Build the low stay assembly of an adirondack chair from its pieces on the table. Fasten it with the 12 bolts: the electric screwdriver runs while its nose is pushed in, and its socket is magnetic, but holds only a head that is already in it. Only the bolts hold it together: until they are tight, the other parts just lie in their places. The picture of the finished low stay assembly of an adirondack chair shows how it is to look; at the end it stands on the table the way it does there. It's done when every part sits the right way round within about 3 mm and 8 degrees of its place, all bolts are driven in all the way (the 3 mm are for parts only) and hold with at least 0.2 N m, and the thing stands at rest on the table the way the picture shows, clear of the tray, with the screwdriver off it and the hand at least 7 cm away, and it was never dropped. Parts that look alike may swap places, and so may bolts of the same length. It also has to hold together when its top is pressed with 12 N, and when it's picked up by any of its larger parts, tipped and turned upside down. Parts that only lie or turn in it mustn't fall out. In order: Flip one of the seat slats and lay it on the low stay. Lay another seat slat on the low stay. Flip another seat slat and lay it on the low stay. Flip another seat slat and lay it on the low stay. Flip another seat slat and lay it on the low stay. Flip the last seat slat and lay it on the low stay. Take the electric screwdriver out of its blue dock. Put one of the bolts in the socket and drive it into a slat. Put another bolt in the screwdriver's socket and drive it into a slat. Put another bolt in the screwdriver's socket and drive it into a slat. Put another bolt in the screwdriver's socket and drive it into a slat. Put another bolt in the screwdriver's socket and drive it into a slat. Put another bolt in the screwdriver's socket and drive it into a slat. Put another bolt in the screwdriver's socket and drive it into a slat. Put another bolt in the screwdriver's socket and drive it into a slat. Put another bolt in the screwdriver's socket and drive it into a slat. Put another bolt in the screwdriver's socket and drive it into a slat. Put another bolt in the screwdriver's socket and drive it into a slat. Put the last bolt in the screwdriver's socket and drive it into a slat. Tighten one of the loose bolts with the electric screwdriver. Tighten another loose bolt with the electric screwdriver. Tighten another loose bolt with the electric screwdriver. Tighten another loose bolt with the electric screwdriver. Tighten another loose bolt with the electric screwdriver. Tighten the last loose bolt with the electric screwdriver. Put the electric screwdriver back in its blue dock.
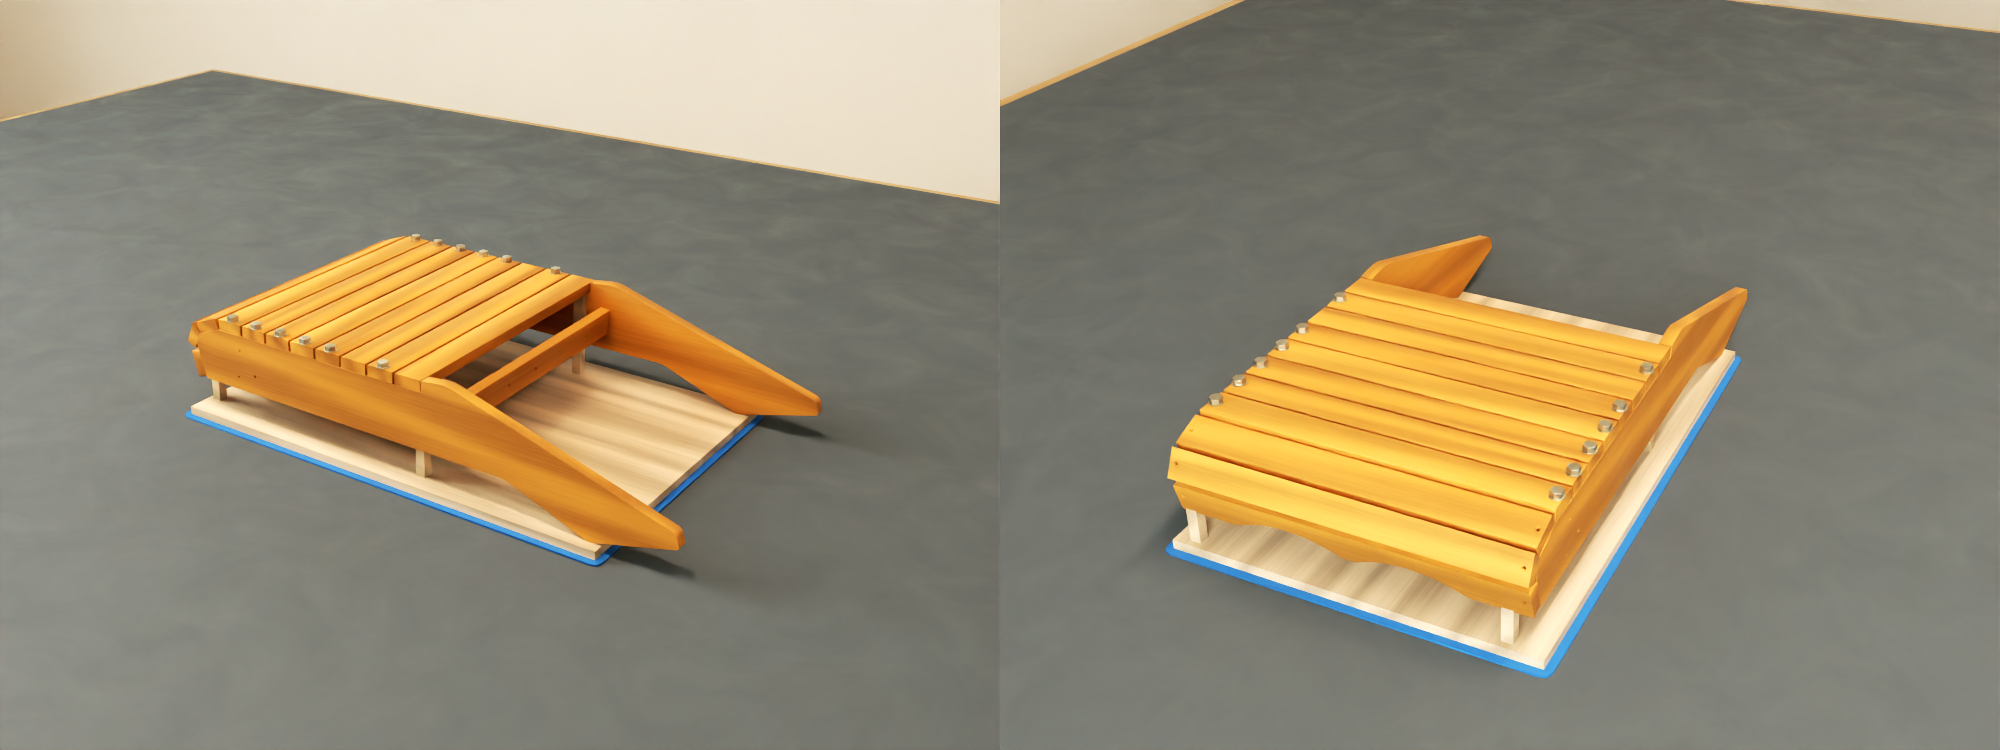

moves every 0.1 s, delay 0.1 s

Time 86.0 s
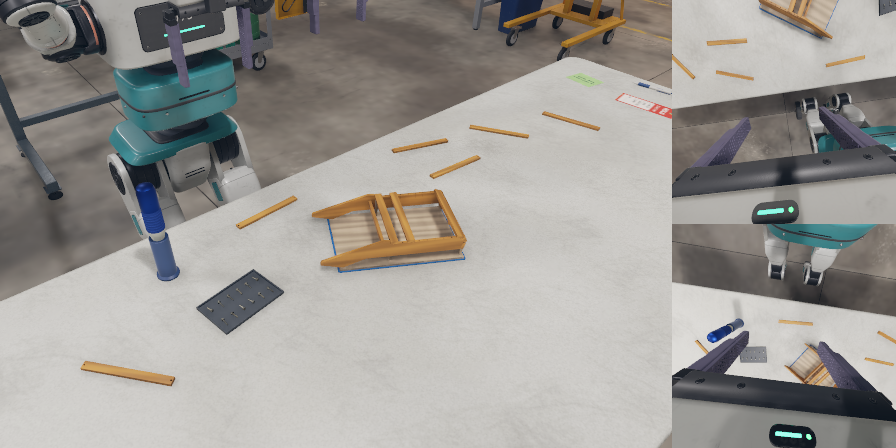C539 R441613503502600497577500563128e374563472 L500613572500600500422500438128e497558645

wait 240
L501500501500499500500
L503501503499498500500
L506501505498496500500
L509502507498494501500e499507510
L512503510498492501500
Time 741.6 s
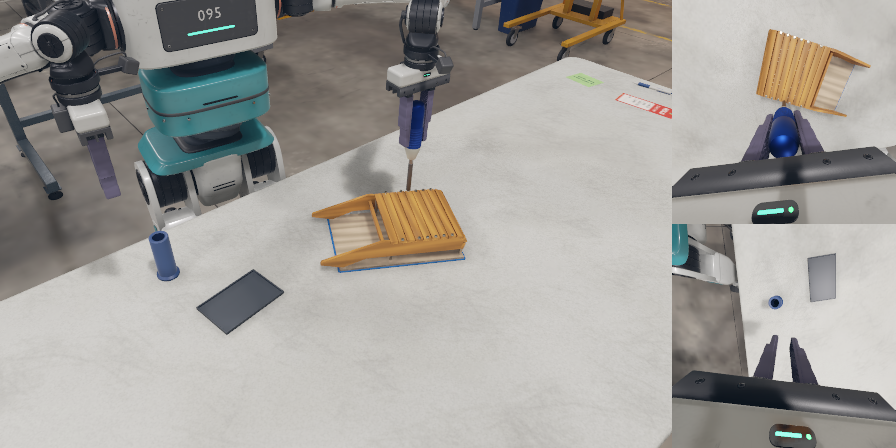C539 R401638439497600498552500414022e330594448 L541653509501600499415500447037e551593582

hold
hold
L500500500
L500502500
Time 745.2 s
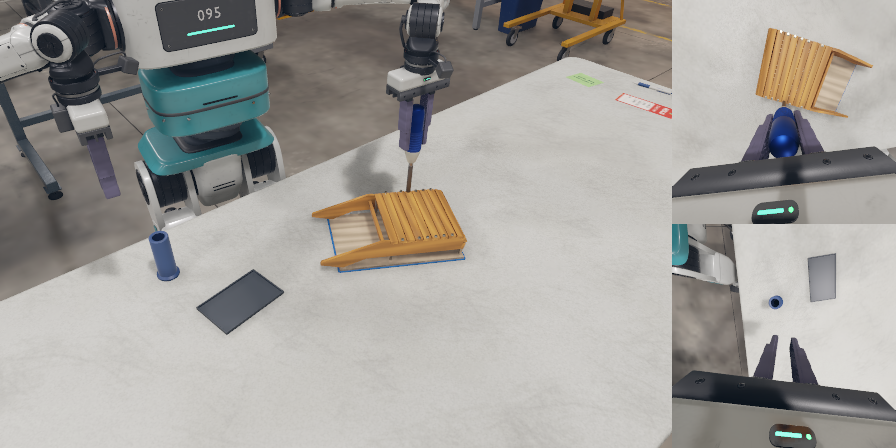C539 R401638439497600498552500414022e330594448 L541655508501600500415500447037e551593582

L500502500500499500500
L501500500500498500500
L501498500500497500500
L501497501500496500500
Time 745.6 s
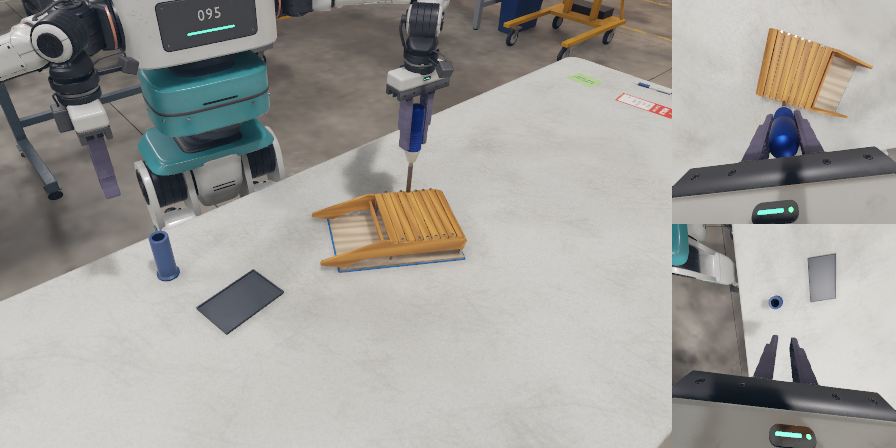C539 R401638439497600498552500414022e330594448 L541655508501600500416500445037e551593582

L500497501499496500500
L500495500
L500493499
L500492499
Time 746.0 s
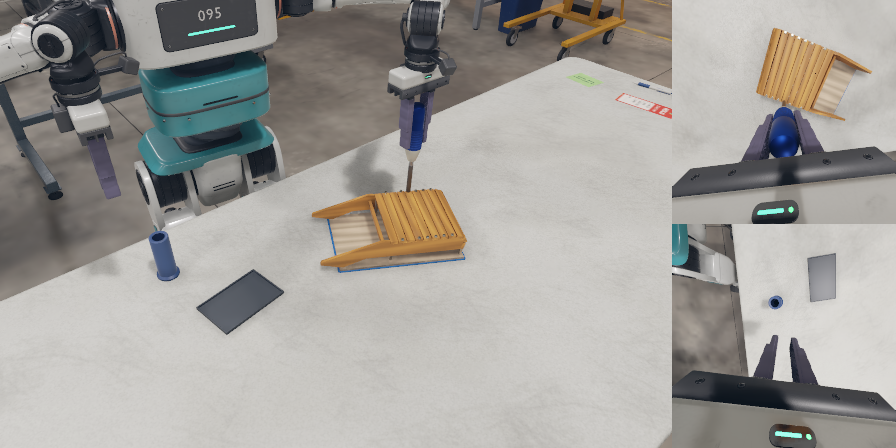C539 R401638439497600498552500414022e331594448 L541654509501600499419500442037e551593583

L499494500
hold
hold
hold
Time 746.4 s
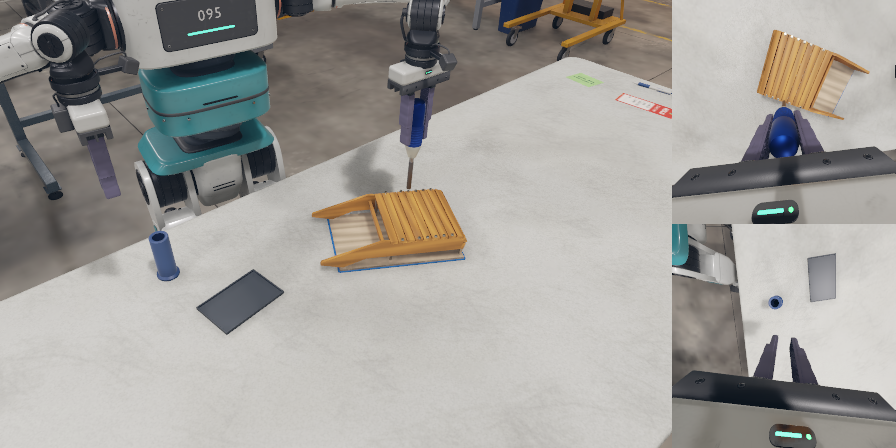C539 R401638439497600498552500414022e331594448 L541652509501600499419500442037e551592582

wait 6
L495498500500502500500
L488498499500505499500
L488499498500505499500
L493501499e500497497
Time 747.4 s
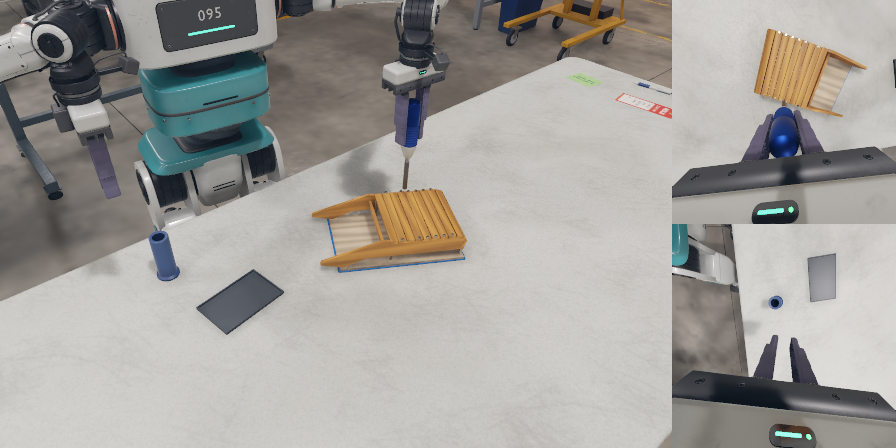C539 R401638439497600498552500414022e331594448 L538652508502600499416501446037e551593581

L497502500500501501500
L499502500
hold
hold
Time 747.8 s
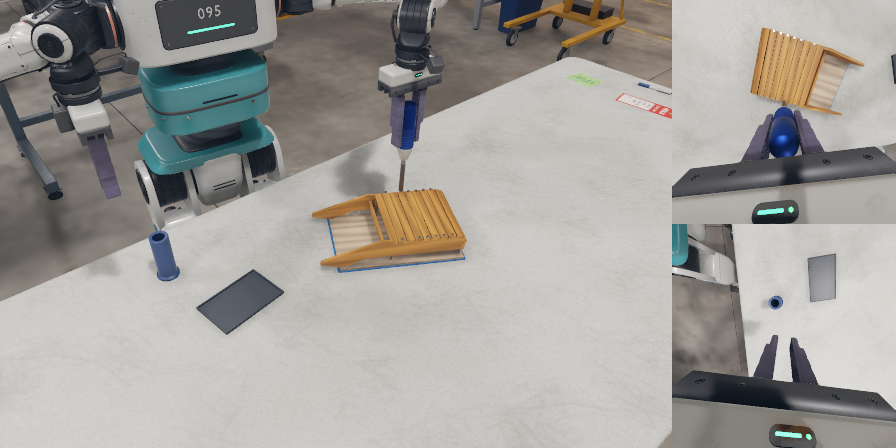C539 R401638439497600498552500414022e330593448 L537653508501600499415500447037e551592581

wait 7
L499499501
hold
L500499502
hold
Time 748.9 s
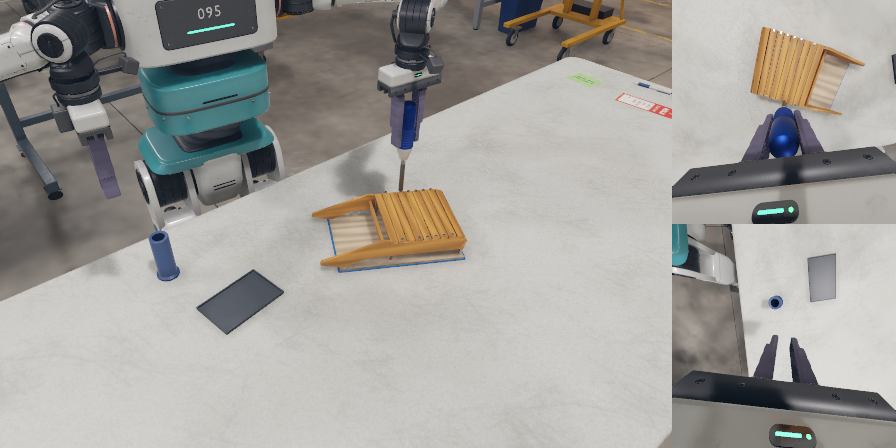C539 R401638439497600498552500414022e330593448 L537653508501600499415500447037e551592581

hold
L499499499
L499499498
hold
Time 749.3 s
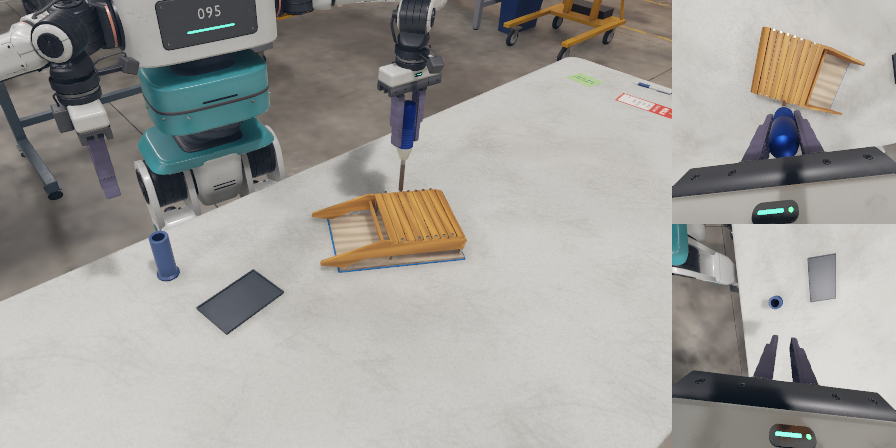C539 R401638439497600498552500414022e330593448 L537653508501600499415500447037e551592581

hold
hold
hold
hold
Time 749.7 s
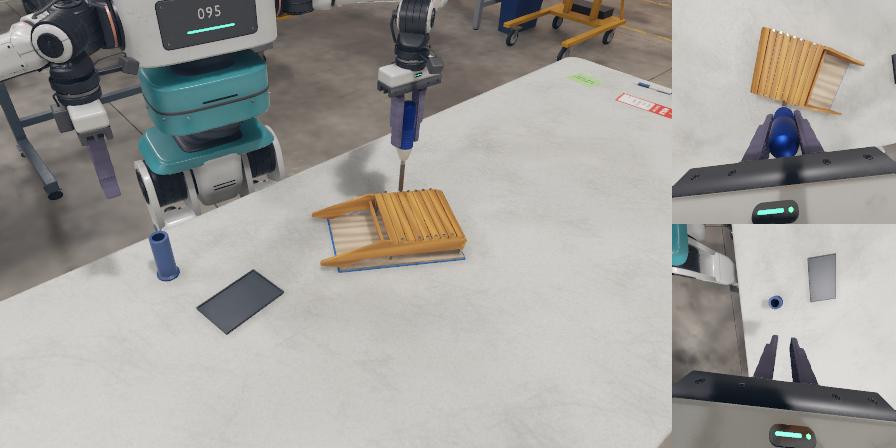C539 R401638439497600498552500414022e330593448 L537653508501600499415500447037e551592581

hold
hold
hold
hold
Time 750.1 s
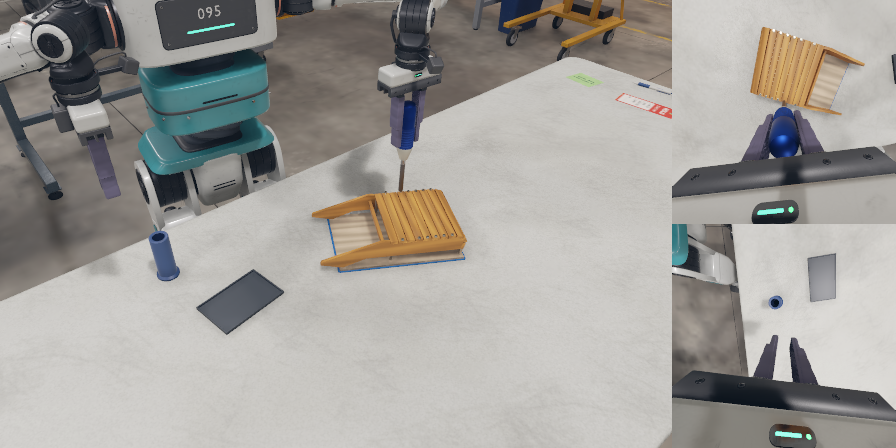C539 R401638439497600498552500414022e330593448 L537653508501600499415500447037e551592581

L501499499
L502499499
L502499499
hold
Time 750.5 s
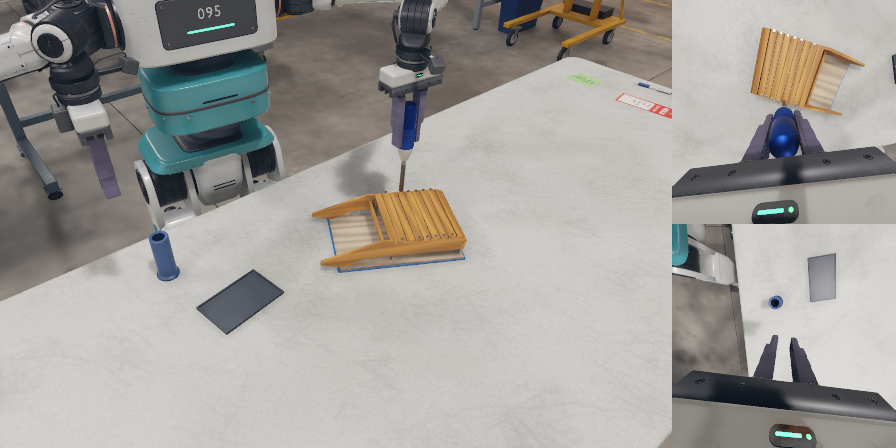C539 R401638439497600498552500414022e330593448 L537653508500600499415500447037e551592581

hold
L500500500
L499500500
L499500500
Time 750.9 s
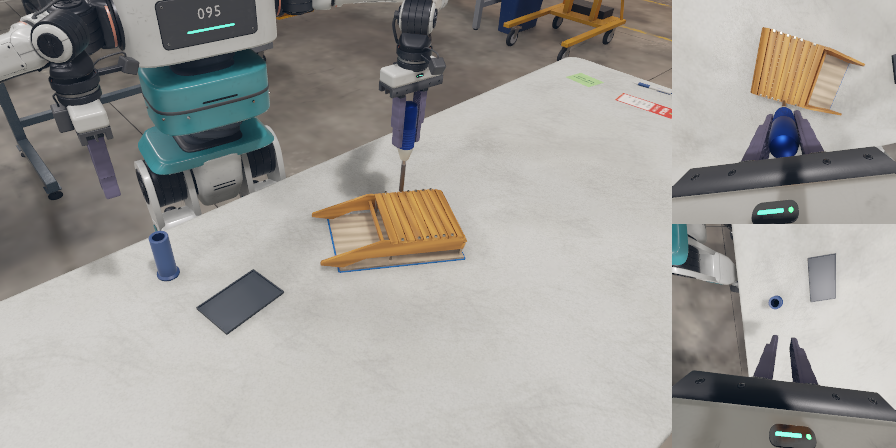C539 R401638439497600498552500414022e330593448 L537653508500600499415500447037e551592581

hold
L500500500
hold
hold
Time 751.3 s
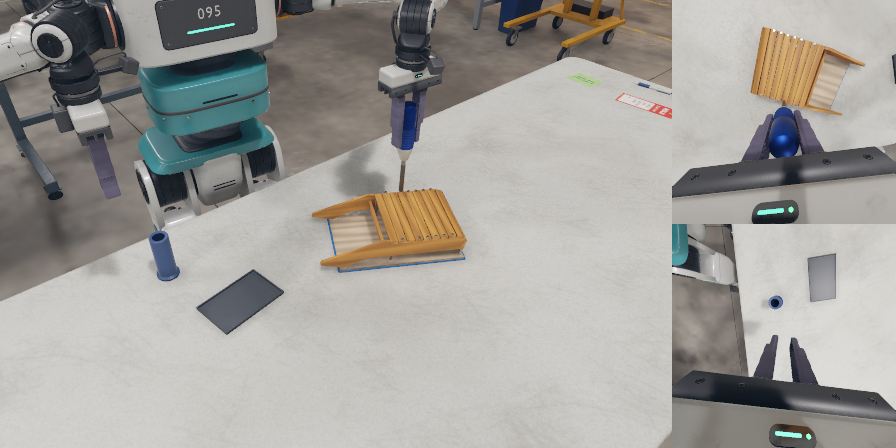C539 R401638439497600498552500414022e330593448 L537653508501600499415500447037e551592581

hold
hold
hold
hold
